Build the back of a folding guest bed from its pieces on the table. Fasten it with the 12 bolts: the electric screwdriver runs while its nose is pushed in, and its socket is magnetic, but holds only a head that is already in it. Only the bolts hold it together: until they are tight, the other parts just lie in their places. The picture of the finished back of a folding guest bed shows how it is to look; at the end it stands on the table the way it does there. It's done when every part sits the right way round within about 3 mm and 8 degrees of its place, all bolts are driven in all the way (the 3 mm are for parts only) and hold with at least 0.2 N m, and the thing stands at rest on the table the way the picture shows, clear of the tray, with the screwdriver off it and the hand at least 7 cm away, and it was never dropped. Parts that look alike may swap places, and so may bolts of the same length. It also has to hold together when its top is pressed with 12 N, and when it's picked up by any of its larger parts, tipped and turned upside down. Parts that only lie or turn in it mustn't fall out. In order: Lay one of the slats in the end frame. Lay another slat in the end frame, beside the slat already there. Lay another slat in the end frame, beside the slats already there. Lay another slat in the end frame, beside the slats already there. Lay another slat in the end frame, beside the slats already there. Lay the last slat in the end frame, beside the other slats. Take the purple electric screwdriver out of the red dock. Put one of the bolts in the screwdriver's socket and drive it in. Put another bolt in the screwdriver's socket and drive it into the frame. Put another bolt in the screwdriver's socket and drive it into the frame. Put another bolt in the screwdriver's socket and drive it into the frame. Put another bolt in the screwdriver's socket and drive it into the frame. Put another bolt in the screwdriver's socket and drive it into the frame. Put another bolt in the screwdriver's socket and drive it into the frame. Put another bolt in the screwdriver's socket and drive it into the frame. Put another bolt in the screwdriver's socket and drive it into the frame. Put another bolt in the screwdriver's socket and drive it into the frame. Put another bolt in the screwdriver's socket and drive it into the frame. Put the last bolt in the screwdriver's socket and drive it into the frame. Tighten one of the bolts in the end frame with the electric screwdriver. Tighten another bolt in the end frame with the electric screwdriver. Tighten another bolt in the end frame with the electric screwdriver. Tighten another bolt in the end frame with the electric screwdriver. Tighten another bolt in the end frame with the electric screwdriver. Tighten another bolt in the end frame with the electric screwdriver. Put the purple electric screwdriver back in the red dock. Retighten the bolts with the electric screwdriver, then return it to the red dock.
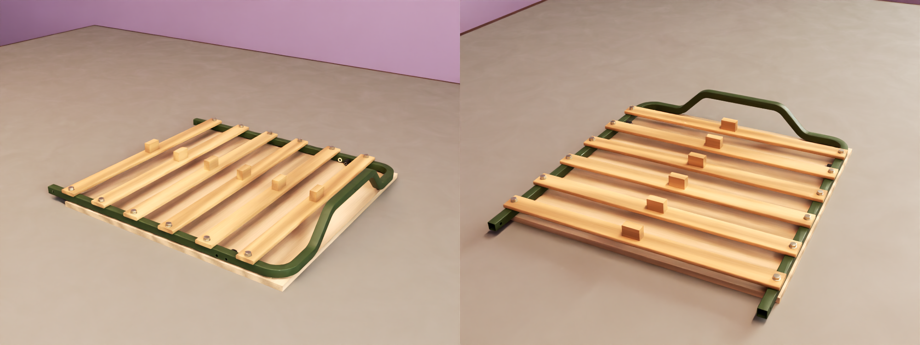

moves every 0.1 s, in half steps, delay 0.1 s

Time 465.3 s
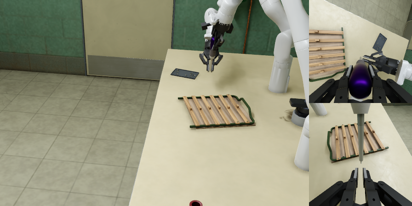C528 R571682697493569428401502512005e623561758 L568639674482592534487464592036e618548580

R494498521502524480500 L534518494480500502500
R491504513502528478500 L540534496472500503500
R493508511502528478500 L544542495468500503500
R493506513504528477500 L542544497470500503500
R491504511503530475500 L538546498472500503500
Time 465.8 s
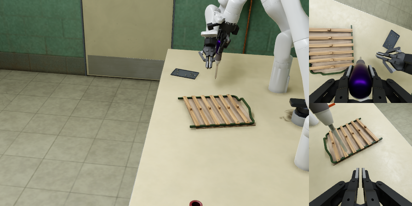C528 R569681703490572431408519533006e624558754 L577644672480597515487483598036e621552590

R491504511503530475500 L528546497478500502500
R493506513504528477500 L518546500488500501500
R493504513504528477500 L506538501494500503500
R491504513504530477500 L502532500498500500500
R491506511502530478500 L502520500
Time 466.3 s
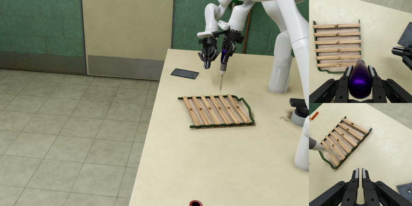C528 R567683706489576436426537557006e622556748 L583656671478598498488499599036e624559602

R493506513502528478500
R493506513503528475500
R493504513504530477500
R493506513504530477500
R493506513504530477500
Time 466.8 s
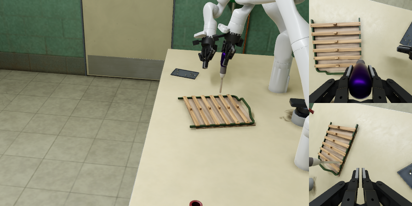C528 R565684710489580441454549575006e619555743 L583659671478598499488499599036e624560602

R491504513502530478500
R491504513502530480500
R493506513502530480500
R493506511502532482500
R491506513502532482500
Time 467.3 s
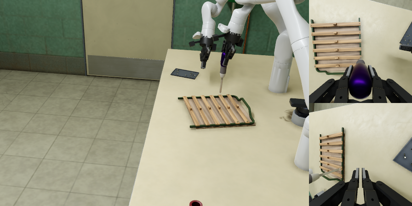C528 R563686713489583445488553584006e616554738 L583659671478598499488499599036e624560602

R491504511502532482500
R492504515502534484500
R491504513502534486500
R493506513502534484500
R493506511502532484500
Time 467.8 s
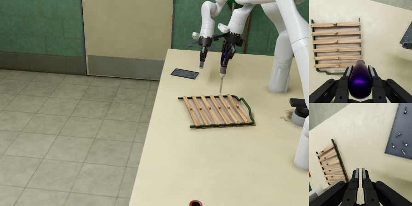C528 R562687717487586450519552583006e615554734 L583659671478598499488499599036e624560602

R493504513502532484500
R493504511502534484500e489498473
R491504513502534484500
R493504511502534484500
R493506513502534484500
